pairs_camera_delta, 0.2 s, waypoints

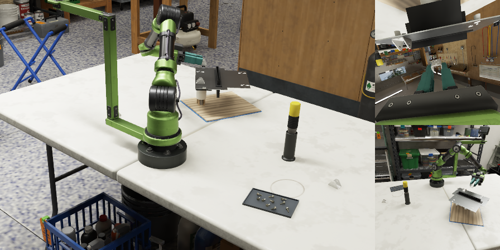R 48 -266 2081, 98 20 10, 0 -43 90, 22. Camera 1618, 3 -90 -43

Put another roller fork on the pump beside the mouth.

position x=-5 y=+8 z=+45 rotation rx=-0.3 ry=+3.4 rz=-6.1 grip=-22
